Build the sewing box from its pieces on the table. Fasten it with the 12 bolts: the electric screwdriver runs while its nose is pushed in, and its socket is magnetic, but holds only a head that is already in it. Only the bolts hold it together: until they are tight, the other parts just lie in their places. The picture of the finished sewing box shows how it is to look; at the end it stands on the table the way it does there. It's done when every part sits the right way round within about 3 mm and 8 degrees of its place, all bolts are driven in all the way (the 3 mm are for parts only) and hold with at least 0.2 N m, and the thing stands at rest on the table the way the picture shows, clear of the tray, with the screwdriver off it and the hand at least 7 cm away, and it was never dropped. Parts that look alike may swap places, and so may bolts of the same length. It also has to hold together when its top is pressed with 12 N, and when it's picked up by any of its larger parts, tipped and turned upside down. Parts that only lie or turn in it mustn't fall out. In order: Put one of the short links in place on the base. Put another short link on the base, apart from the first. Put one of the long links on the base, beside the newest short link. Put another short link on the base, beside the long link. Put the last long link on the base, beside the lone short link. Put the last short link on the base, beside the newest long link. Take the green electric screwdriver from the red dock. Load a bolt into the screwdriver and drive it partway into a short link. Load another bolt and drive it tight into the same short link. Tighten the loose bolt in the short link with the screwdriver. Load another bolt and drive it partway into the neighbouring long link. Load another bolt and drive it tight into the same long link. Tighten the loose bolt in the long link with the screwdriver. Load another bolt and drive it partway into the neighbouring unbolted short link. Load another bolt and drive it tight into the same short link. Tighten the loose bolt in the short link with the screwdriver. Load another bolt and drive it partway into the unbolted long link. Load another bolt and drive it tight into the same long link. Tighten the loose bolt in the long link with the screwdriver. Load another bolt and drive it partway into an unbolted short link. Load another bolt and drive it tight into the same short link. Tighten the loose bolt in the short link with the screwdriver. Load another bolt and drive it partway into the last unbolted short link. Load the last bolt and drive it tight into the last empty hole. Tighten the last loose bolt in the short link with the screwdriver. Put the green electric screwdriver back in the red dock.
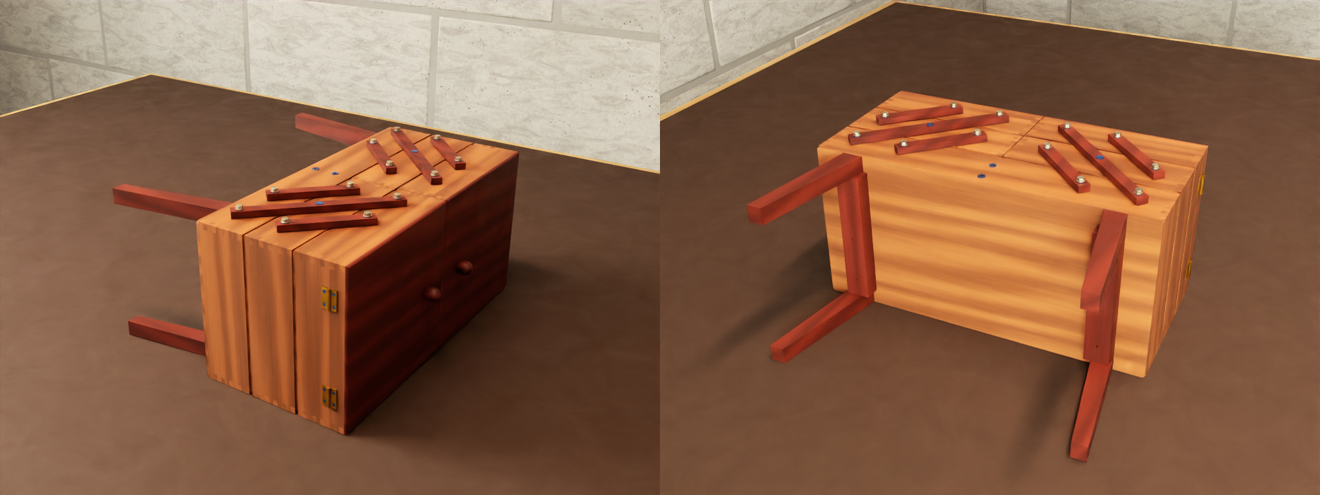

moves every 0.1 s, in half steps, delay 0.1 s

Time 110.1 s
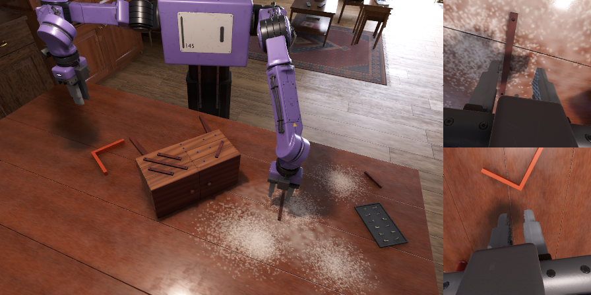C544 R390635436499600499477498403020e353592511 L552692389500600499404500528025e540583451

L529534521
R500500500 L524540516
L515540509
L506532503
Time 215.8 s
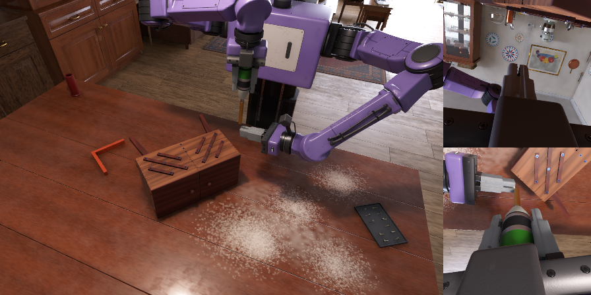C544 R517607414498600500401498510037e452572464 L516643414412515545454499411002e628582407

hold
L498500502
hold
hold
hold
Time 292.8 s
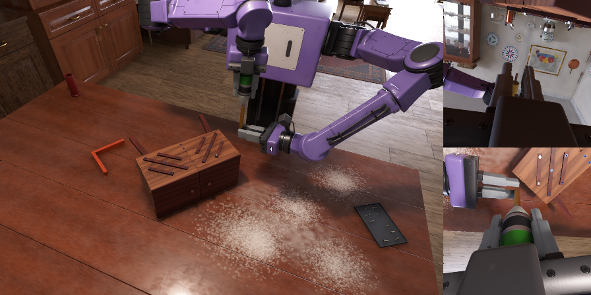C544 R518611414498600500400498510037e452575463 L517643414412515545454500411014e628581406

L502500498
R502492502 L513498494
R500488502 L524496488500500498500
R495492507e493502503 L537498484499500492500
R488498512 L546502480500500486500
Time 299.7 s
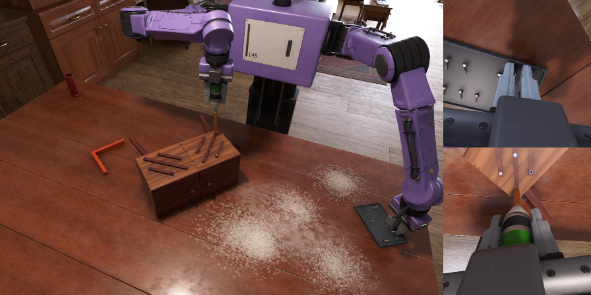C544 R498628430498600500400498510037e432588480 L643699362519598506531500405010e608578404

R502500500 L500506500
R502502500
hold
R500504500
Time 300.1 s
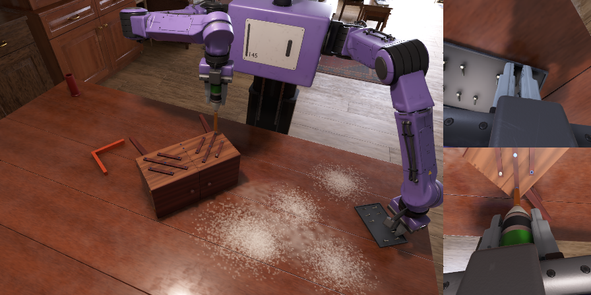C544 R498629430498600500400498510037e432589480 L643700362519598506531500405010e608579404

hold
hold
L500500502
hold
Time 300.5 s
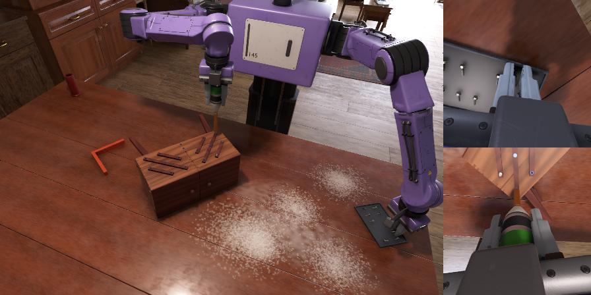C544 R498629430498600500400498510037e432589480 L643701362519598506531500405010e608579404

hold
L500500500
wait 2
R500500502 L500500500500500500497
R500502502
R500506502
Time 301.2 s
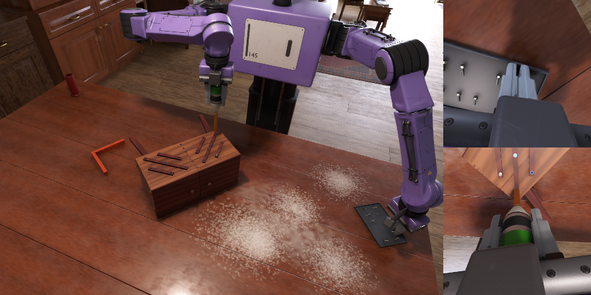C544 R498630430498600500400498510037e431589480 L643701362519598506531500405005e608579404

R500506500
R500506500
R500504498
R502502498
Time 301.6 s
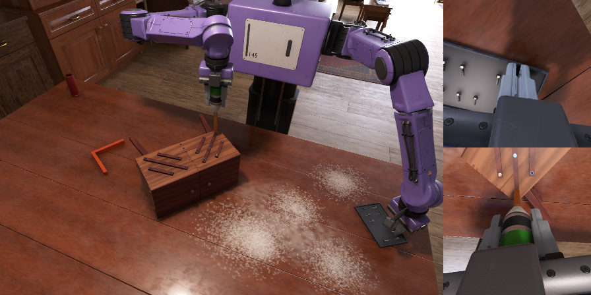C544 R498631430498600500400498510037e431590480 L643701362519598506531500405005e608579404

R504500501
L500498500
R501498504 L496498499
R499498504 L494498499
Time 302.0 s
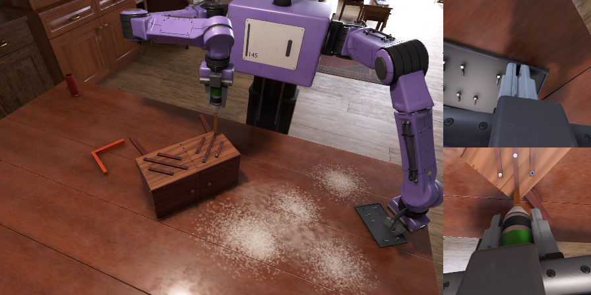C544 R498631430497600500400497510037e432590479 L643700362519598506531500405005e608579404

R497498504 L490498498
R496498501 L490500498497500506500
R496498499 L490500498496500513500
L494502499492500521500
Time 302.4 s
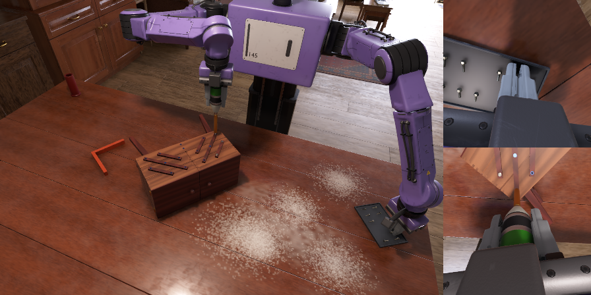C544 R498631430498600500400498510037e431590480 L641700362516599505531500405005e608578404

R500498498 L498504500492500525500
L498504500492500523500
R502498498 L500504500
L498502500499500508495
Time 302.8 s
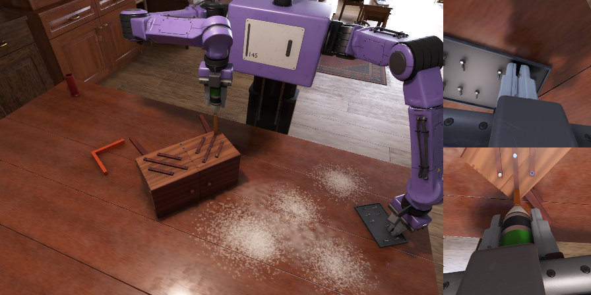C544 R498631430498600500400498510037e431590480 L641701362505600501531499405005e618576405

R500500500
hold
hold
hold
hold
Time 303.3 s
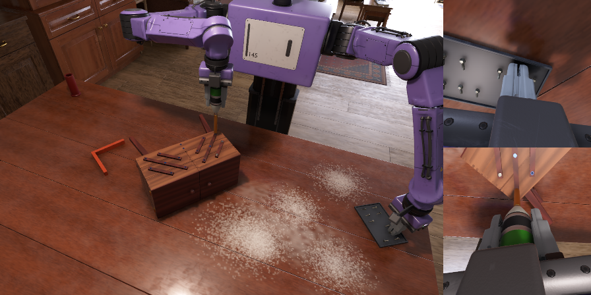C544 R498631430498600500400498510037e431590480 L640701362503600501531500405002e619576405

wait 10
R500502500
R500504500
R500506500
R500508500
R500510500
hold
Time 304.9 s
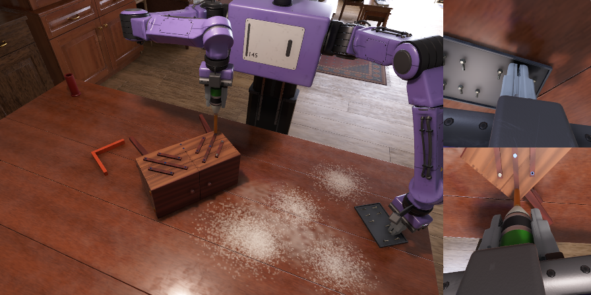C544 R498632430498600500400498510037e431590480 L640701362503600501531500405002e619576405

L500498500
L500494500
L500486498
R498506500 L500480498
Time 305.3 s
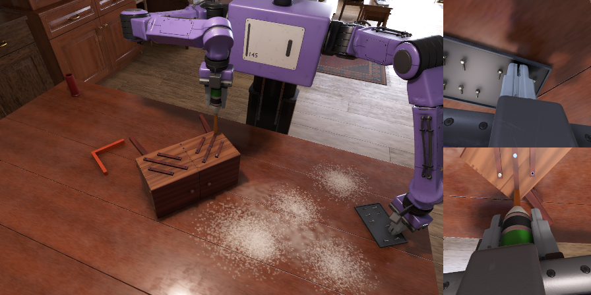C544 R498632430498600500400498510037e431590480 L641700362503600501531500405002e619576406

L498474498
L498472500
R500506500 L498472500
L498476500
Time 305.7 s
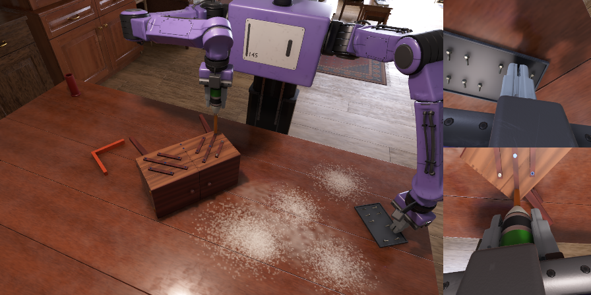C544 R498632430498600500400498510037e431590480 L640696362503600501531500405002e618572407

L500480500
L500486498
L500490498
hold
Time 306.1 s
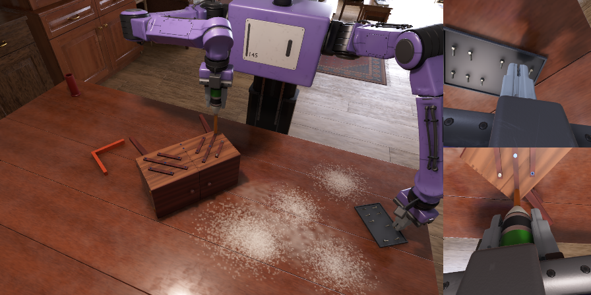C544 R498632430498600500400498510037e431590480 L640693362503600501531500405002e618570407

hold
hold
hold
hold
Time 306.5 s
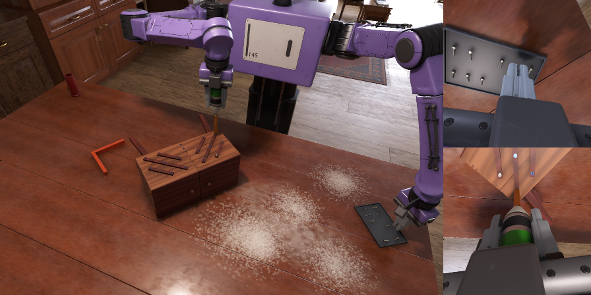C544 R498632430498600500400498510037e431590480 L640693362503600501531500405002e618570407

hold
hold
hold
hold
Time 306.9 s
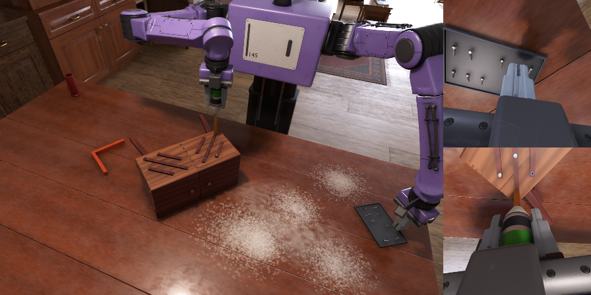C544 R498632430498600500400498510037e431590480 L640693362503600501531500405002e618570407

L498498502
R500500500 L487490506501504504500
R500494500 L469478513505506509500
R500490500 L448466521509510518500
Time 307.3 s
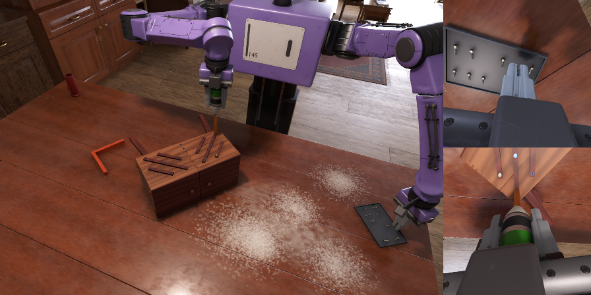C544 R498632430498600500400498510037e431590480 L639692362502600501530501405002e618569408

R500486500e500498498 L428458530512514524500
R500478500 L410452537515518531500e526460525
R502472500 L399450543516522537500
R502472500 L392450548515522539500
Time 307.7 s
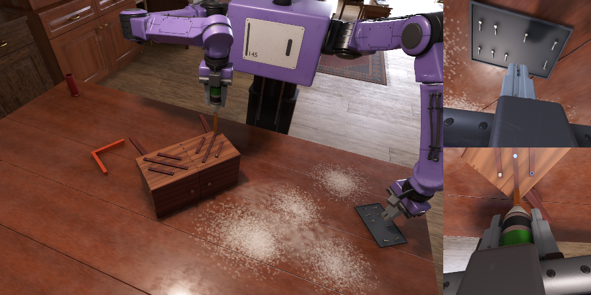C544 R498630430498600500400498510037e432590480 L626685367488599509521511403002e621562411

R502470500 L388448549515522541500
R507470493 L385448551515522543500
R515470486 L385448551515522543500
R524470480 L385448551512522545500
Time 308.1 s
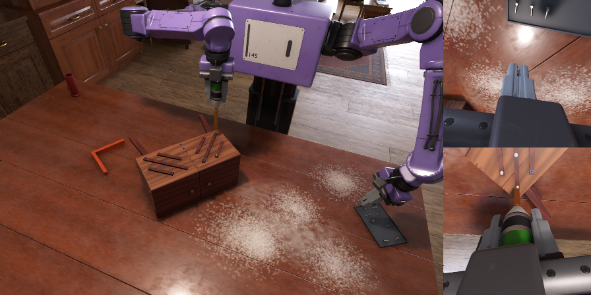C544 R499625429498600500400498510037e433587479 L608677375468593518505521402002e626558416

R528470477 L386448549510522544500
R531468475 L385448551510520546500
R533466473 L385448551510520546500
R533464471e534478465 L384448551508518548500
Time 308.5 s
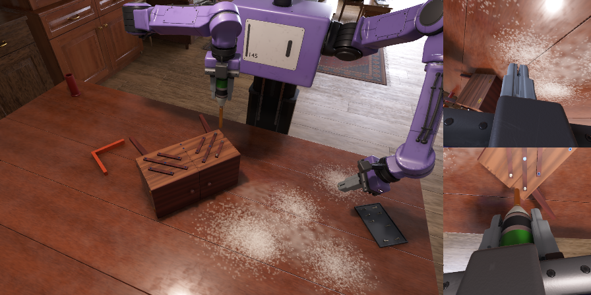C544 R504620426498600500400498510037e437582474 L589668383449581528488525404002e631557418

R536464470 L384448551508518548500
R535466472 L384448549506516548500
R533468471 L385448551506516548500
R531470475 L383448553504514547500
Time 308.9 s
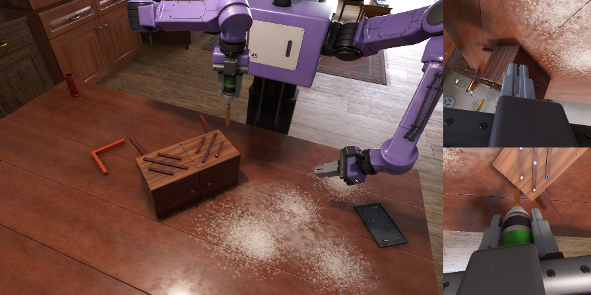C544 R509615421498600500400498510037e443579469 L571660390433565536473523407002e636560418

R529470475 L381448554504512549500
R526474478 L379450554502510549500
R524478480 L377450554502510549500
R523480482e525492482 L375452553502508549500
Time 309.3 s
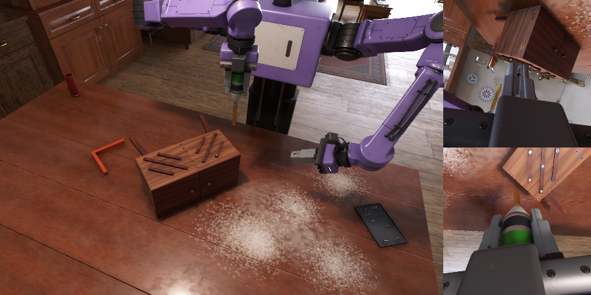C544 R514611417498600500401498510037e448575466 L551652399421546541461516409002e638566416

R521482483 L375454553502508549500
R517484485 L381458552502504547500
R512488488 L390464550501502541500
R510492492 L405474544500500533500
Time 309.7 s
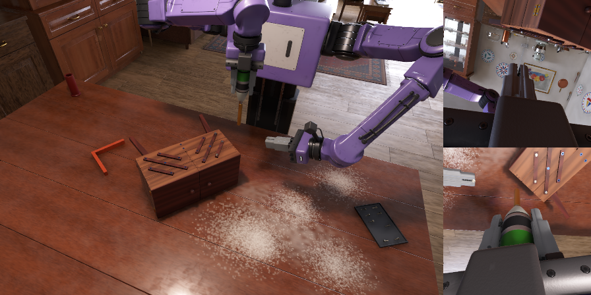C544 R516609415498600500400498510037e451574464 L534645406415527545455506411002e636573412

R509494493 L420482539500500524500
R507494497 L440492530499500516500
L455498523500500510500
L473502514
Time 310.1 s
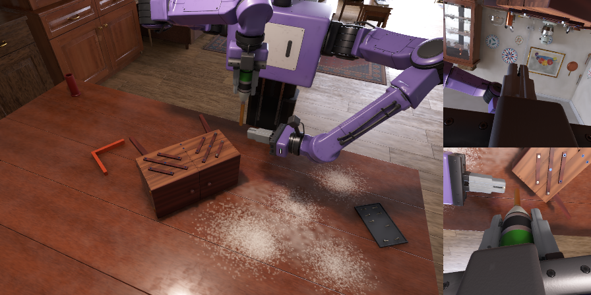C544 R518608414498600500400498510037e452573463 L521642412412516545454500411002e631580408

hold
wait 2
R500498500
hold
hold
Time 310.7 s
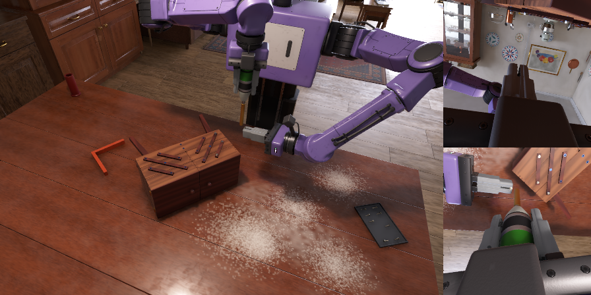C544 R518608414498600500400498510037e452573463 L519643413412515545454500411002e630581407

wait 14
L495500503
L491500505
L486500508
L486500508
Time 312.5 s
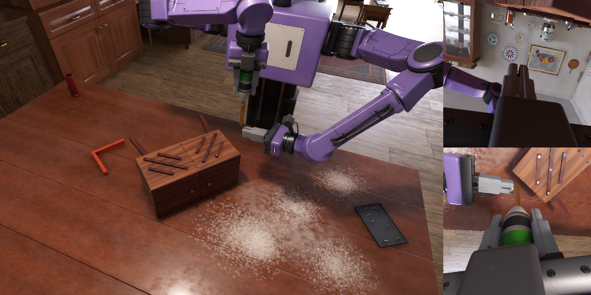C544 R518608414498600500400498510037e453573463 L518643413412515545454500411002e629582407

L489500506
L491500505
hold
L498498502
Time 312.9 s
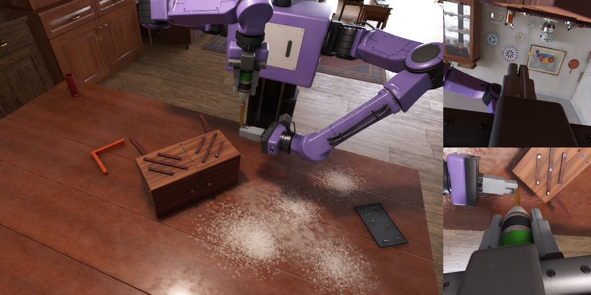C544 R518608414498600500400498510037e453573463 L517643414412515545454500411002e628582406

L500498502
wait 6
R500500502
R502504502
R502508502
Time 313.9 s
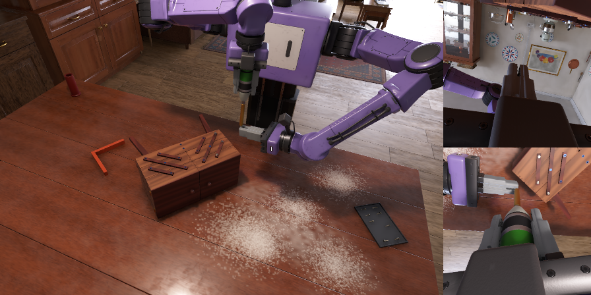C544 R518608414498600500400498510037e452574463 L517643414412515545454500411002e628582406

R500508502
R500508500
R500510500
R500512500
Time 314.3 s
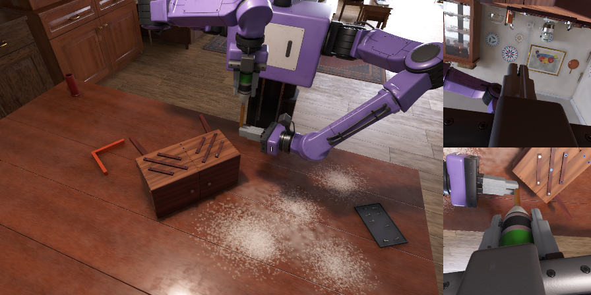C544 R518610414498600500400498510037e452574463 L517643414412515545454500411002e628582406

R500512502
hold
R500506500
hold
